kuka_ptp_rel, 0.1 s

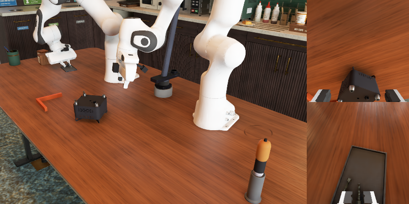R joints -42 44 -34 114 28 77 -13, 183 -762 781, -7 70 -71, 99 11 0, 15. L joints 19 -8 39 161 -1 17 38, 288 28 915, 16 -7 -99, 38 93 0, 80. Camera 975 980 1368, -61 -66 -43, -74 67 1

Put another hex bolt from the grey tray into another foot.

R: GRIP(10.3)
